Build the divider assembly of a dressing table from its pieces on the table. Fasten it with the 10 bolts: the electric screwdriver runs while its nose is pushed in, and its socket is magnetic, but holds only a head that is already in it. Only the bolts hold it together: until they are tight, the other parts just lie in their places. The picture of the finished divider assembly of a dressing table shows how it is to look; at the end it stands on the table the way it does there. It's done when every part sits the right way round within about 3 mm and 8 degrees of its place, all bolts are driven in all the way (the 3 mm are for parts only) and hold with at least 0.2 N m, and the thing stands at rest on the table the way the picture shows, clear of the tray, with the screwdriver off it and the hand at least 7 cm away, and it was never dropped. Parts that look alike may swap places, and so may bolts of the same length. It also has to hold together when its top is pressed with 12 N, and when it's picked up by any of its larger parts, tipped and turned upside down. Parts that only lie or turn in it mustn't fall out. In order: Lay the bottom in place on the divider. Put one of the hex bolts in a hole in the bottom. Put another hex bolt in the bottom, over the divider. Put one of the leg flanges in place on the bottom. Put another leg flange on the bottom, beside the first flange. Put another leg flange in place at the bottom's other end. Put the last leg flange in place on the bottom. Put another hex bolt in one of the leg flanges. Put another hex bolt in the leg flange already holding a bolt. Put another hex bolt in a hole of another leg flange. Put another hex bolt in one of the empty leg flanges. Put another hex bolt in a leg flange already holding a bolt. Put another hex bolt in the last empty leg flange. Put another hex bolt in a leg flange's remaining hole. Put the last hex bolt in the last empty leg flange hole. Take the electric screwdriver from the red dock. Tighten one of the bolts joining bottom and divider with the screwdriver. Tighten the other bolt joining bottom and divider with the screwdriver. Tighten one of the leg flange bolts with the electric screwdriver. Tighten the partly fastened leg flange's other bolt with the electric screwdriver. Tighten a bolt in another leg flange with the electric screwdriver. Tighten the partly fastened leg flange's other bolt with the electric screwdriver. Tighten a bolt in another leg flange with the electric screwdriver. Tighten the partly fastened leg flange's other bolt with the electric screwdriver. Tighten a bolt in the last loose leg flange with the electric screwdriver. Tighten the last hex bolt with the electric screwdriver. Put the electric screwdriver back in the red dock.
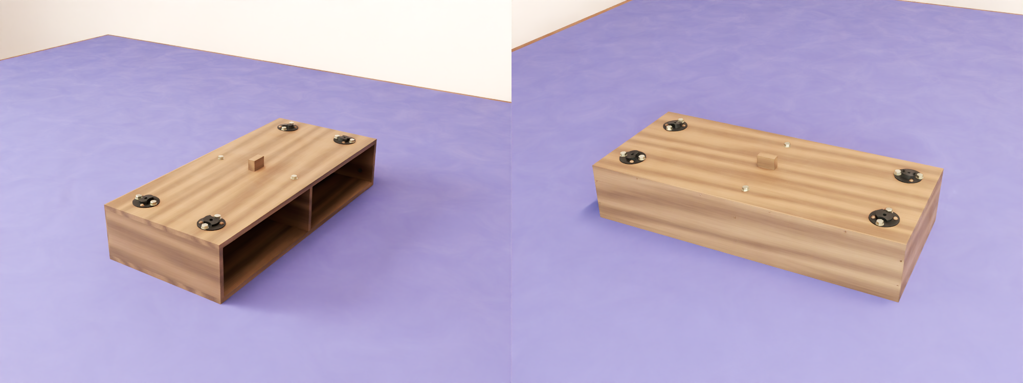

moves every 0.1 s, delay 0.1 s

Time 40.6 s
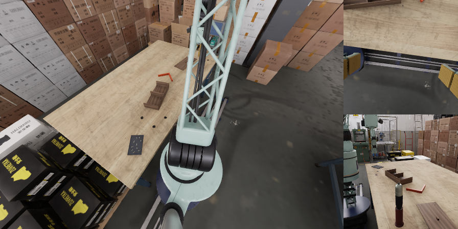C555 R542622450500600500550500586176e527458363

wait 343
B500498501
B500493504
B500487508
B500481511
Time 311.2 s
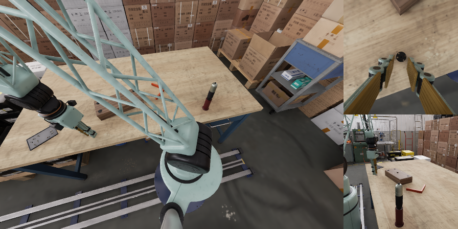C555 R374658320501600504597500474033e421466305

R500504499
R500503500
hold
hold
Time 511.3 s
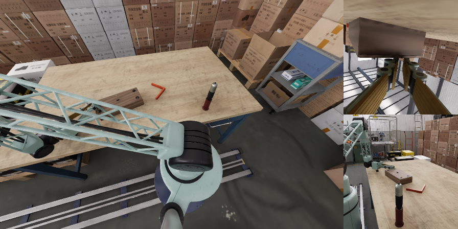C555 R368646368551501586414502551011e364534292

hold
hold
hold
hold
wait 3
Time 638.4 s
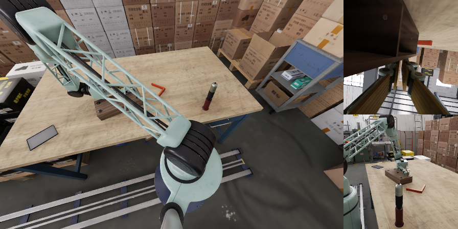C555 R421645404597516517483499599006e388530359

hold
hold
R500500500500500500515
R500500500500500500505
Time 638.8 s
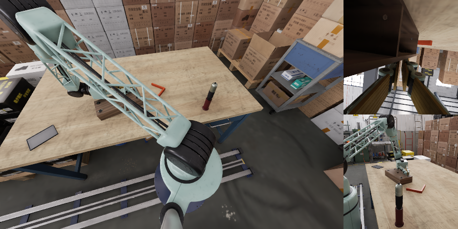C555 R421645404597516517483499599006e388530359

hold
hold
hold
hold
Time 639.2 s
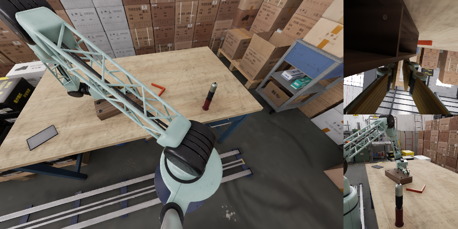C555 R421645404597516517483499599011e388530359

hold
hold
hold
hold
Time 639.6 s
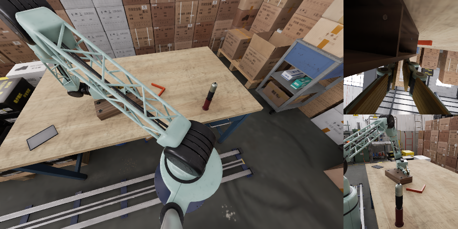C555 R421645404597516517483499599011e388530359

hold
hold
hold
hold
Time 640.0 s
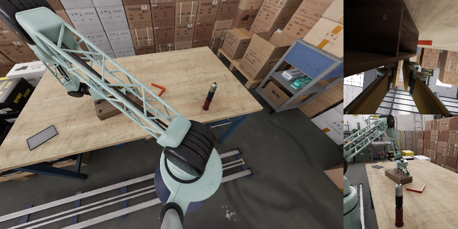C555 R421645404597516517483499599011e388530359

hold
hold
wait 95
R500499500
R500492500
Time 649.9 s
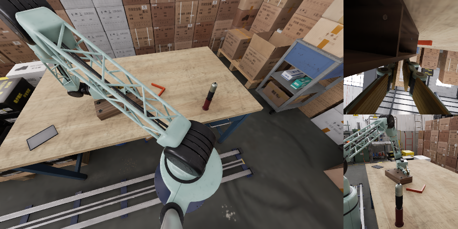C555 R421645404597516517483499599011e388530359

R501482500500501501540
R503468500501502505540
R506459500502503510540
R511456501503506514540
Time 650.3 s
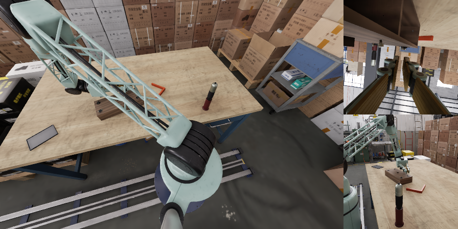C555 R421638404597518516484498599014e392523357

R516458503503508515533
R523460505503510516500
R530463504504511517500
R536467504504512517500
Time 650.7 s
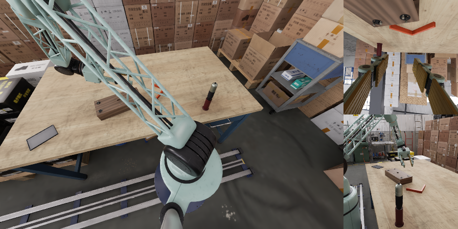C555 R428620405592538508495491599062e410497355

R541470503504514517500
R546473503504515516500
R549476503504516516500
R550481503504516515500
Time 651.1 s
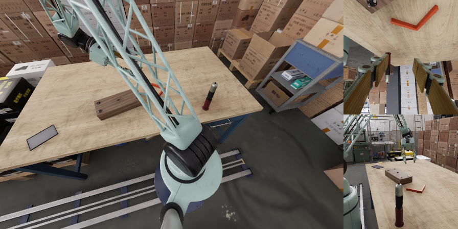C555 R445607406580560495516486598062e437474353

R552484502505516514500
R552486501505516512500
R552486500505517511500
R552488500506517510500
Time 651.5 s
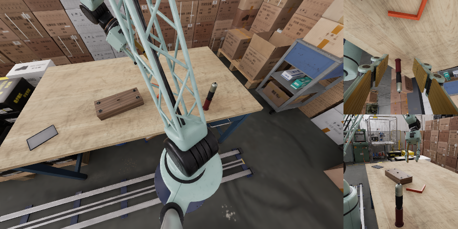C555 R465601407565574484539486591062e465459349

R554490497506517510500
R552492495506516509500
R552493494507516507500
R551493491507517506500
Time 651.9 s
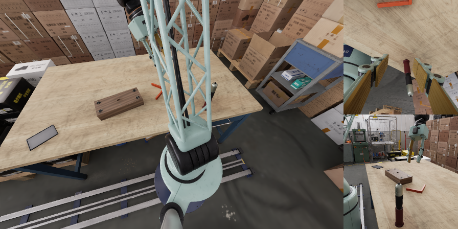C555 R487596406547585476563487577062e487449342

R549493490507517506500
R548494489507516506500
R547496487507516505500
R546498486507517504500
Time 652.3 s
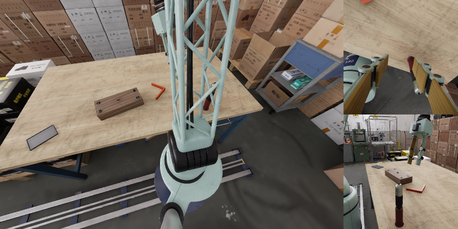C555 R511594401528593475583490555062e504443332

R545498484507517503500
R544497482507517503500
R542497480507517502500
R540498479507518501500
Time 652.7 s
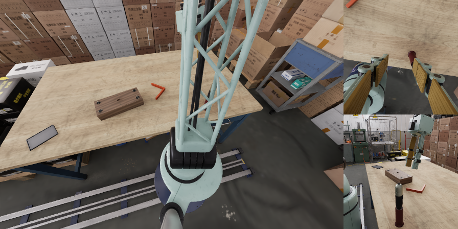C555 R530593395514597479595493530062e515439319

R538499478507518501500
R536501477507518501500
R535502476507518500500
R532503476507518500500
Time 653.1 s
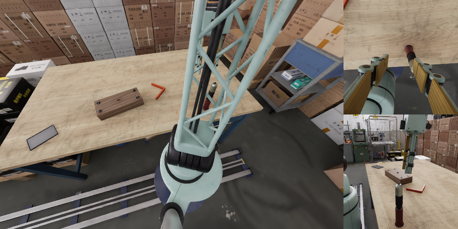C555 R547593385504599488600497503062e520437306

R528503477507517500500
R521504483506513499500
R512504489504509498500
R504504496502505498500
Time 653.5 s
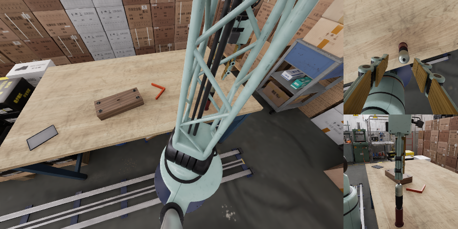C555 R559594376498600499598502478062e521435295

R501501499
hold
hold
hold
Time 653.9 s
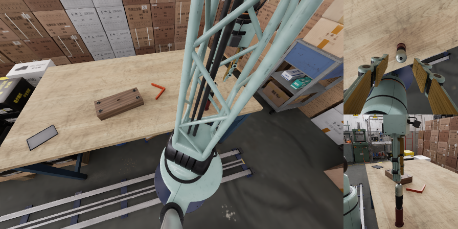C555 R560595375499600501596501473062e520435293

hold
hold
hold
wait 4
R500504500
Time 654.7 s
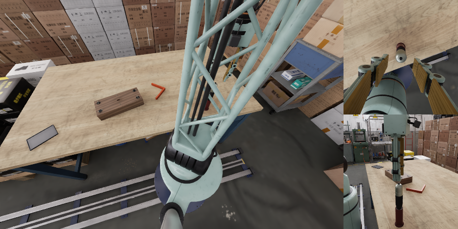C555 R560595375500600501596500474062e520435293

R500512500
R500521500
R500531500
R500537499
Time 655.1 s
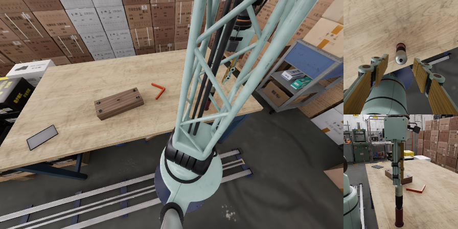C555 R560601375500600500596500474062e522436297

R501540498
R501539498
R500536499
R499530500
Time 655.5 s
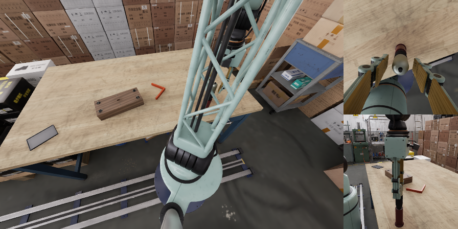C555 R560618374499600500596501474062e529438311

R499521500
R499513499
R499505499
hold
